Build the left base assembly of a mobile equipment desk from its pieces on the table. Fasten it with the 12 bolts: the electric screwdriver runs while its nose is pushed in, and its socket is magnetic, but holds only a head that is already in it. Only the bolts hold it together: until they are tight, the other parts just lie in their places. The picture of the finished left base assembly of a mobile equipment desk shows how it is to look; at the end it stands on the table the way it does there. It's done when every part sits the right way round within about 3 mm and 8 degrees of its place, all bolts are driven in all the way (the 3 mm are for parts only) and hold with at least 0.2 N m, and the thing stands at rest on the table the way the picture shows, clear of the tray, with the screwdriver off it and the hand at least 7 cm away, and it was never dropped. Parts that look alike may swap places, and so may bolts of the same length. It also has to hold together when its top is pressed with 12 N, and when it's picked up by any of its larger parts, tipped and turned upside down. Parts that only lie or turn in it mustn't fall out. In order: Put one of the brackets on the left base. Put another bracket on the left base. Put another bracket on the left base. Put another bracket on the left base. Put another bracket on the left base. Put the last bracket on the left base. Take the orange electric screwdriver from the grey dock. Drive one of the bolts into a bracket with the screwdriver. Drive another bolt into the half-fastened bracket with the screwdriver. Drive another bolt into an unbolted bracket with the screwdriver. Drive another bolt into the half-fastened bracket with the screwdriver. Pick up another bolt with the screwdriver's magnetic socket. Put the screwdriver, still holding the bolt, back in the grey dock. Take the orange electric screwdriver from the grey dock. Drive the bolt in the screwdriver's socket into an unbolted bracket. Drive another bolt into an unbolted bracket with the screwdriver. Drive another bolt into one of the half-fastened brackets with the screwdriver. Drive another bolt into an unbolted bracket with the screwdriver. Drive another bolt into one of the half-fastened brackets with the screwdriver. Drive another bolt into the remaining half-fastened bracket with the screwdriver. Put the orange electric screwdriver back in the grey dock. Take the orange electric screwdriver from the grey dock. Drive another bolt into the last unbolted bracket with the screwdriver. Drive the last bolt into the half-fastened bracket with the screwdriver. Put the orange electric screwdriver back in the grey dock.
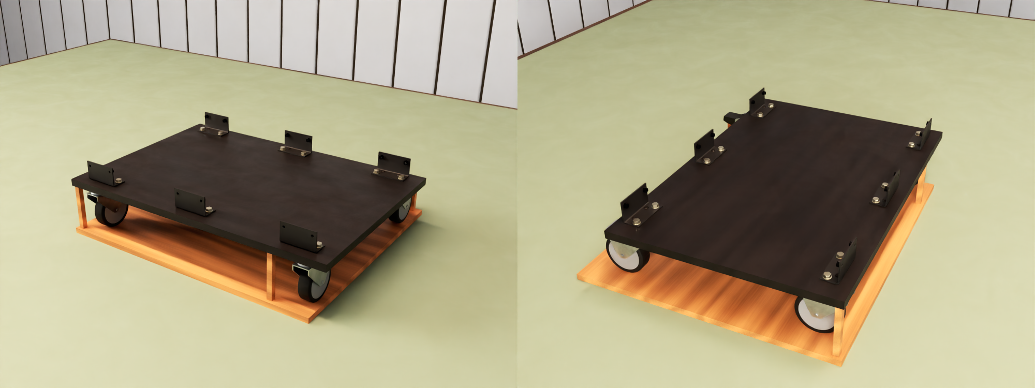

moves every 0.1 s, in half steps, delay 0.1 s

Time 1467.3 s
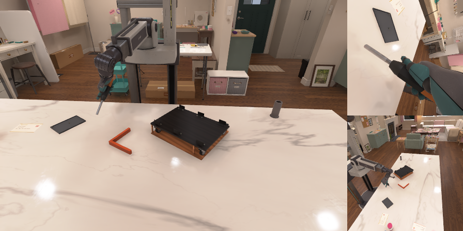C531 R416611487538587531413523543000t564596579i521545586m505536581r489533576l472541573e428554486

R469520470492536508500
R471518470492538508500
R470518466492538508500
R467520464492536508500
R467520462492536508500
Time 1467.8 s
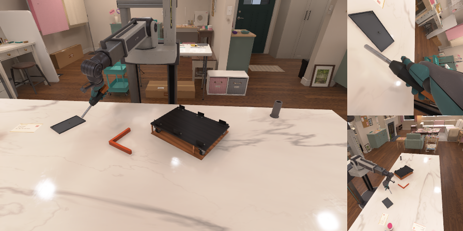C531 R408617477540591511432522569000t564596579i521545586m505536581r489533576l472541573e416559479

R468518460494538510500
R468516458494536510500
R467516454494536510500
R467518452496538511500
R468520452496538511500
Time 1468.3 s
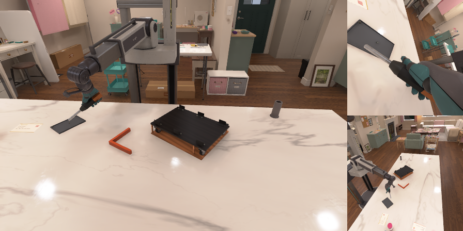C531 R399622465533594493458522588000t564596579i521545586m505536581r489533576l472541573e406563470

R467520454496538511500
R465522457496536511500
R463522455498536511500
R465520453498536511500
R468514458500532510500
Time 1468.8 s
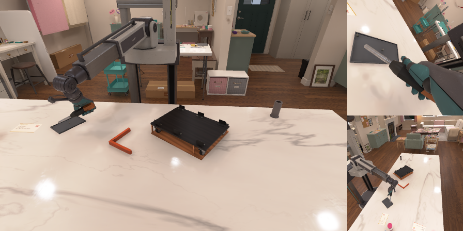C531 R389629452519596481489521597000t564596579i521545586m505536581r489533576l472541573e396568459

R472510467500524508500
R475510473499520506500
R476512475499518506500
R472514476501518506500
R468518478501516504500
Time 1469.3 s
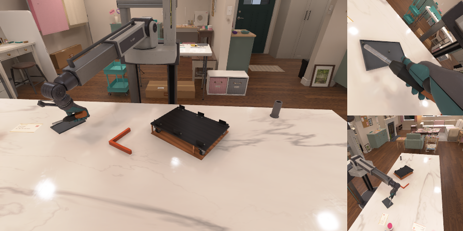C531 R381633444509597479510521597000t564596579i521545586m505536581r489533576l472541573e388572450

R472516486501510504500
R482508494
R491502498
R498498500498500500500
R500498500
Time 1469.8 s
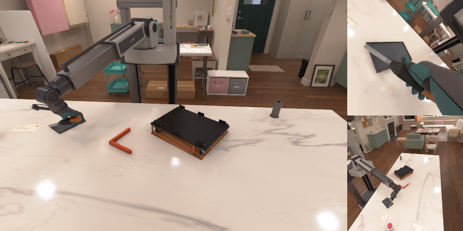C531 R376636441505598479516520597000t564596579i521545586m505536581r489533576l472541573e382575446

hold
hold
hold
R500496500500500502500
hold
R500498500
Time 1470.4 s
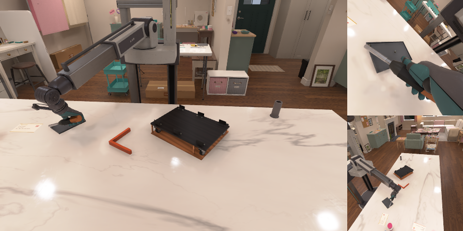C531 R376636441505597478516521597000t564596579i521545586m505536581r489533576l472541573e383575446

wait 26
R499502504
R496512509
R492518512
R489516513
R491512512
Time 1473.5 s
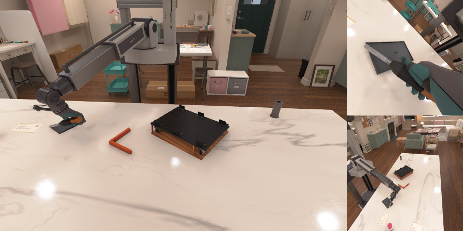C531 R375638443505597478516521597000t564596579i521545586m505536581r489533576l472541573e382577448

R496506509
R502500508
R505498511
R505500511i500498495
R504500509
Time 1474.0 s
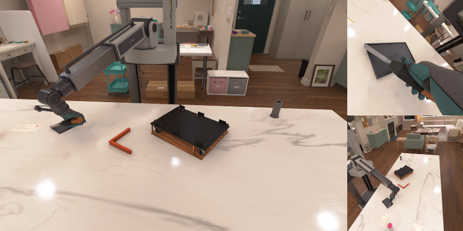C531 R375640445505597478515521597000t565596579i521545586m505536581r489533576l472541573e381579451

R504498507
R503498505
hold
hold
R502494500502500498500
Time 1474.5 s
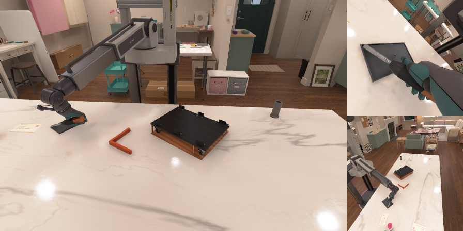C531 R375641447505597478515521597000t565596579i521545586m505536581r489533576l472541573e382579452

R505488497505502493500
R511484504505498493500
R519488520503488497500
R524490532500480500500
R524490532500478500500
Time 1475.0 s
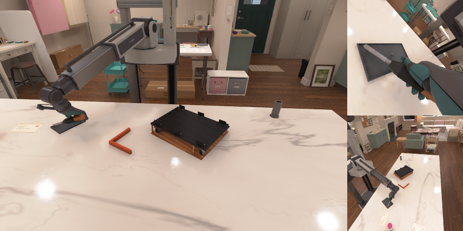C531 R378638449509598481513518598000t564596579i521545586m505536581r489533576l472541573e384577453

R521490528500482500500
R517492523500484500500
R512496516502488500500
hold
R500498500
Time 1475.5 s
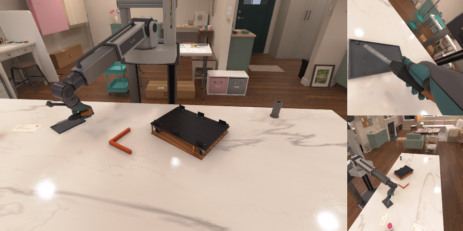C531 R383637456512598482496518598000t564596579i521545586m505536581r489533576l472541573e391575460

hold
hold
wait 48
R499498496500502502500
R492500483500512502500
R487504468500522500500
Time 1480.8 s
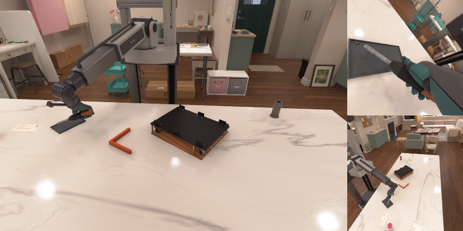C531 R383637456512598483497518598000t564596579i521545586m505536581r489533576l472541573e391576459

R482510455500530500500
R480512455500534502500
R480510468500528502500
R484506483500516500500
R487502495
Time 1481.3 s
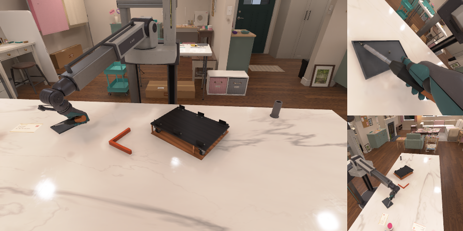C531 R379639446507598481521517596000t564596579i521545586m505536581r489533576l472541573e383578450

R492498502498502500500
R495496503
hold
R498498500
R498498502
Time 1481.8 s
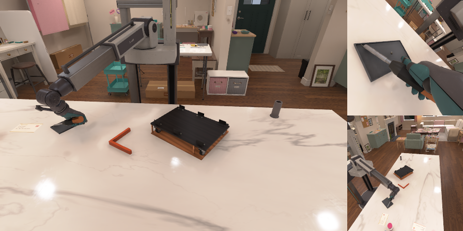C531 R377640446506598480525518595000t564596579i521545586m505536581r489533576l472541573e380579450

R499498504
R501498504
hold
hold
hold
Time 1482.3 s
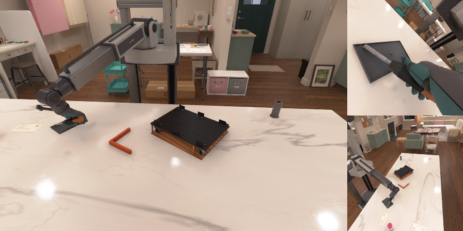C531 R377640446506598480525518595000t564596579i521545586m505536581r489533576l472541573e380579451

hold
R504494499
R507490505500494500500
R514490524500482500500
R518490541500470500500
R518492551502464500500
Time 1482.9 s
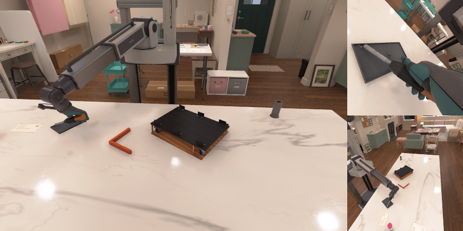C531 R379638450508598480516518597000t564596579i521545586m505536581r489533576l472541573e383577453

R518492551502462500500
R514492550500462502500
R507492548500462502500
R502492547502462500500
R501490541502468500500
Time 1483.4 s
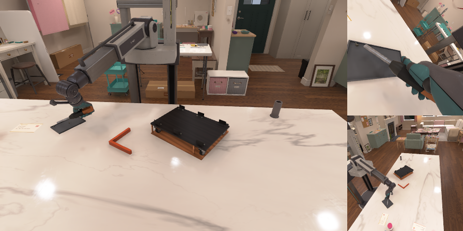C531 R382636465516598485477518596000t564596579i521545586m505536581r489533576l472541573e394575469

R501494524500482502500
R500496508500492502500
R500498500
hold
R500498500
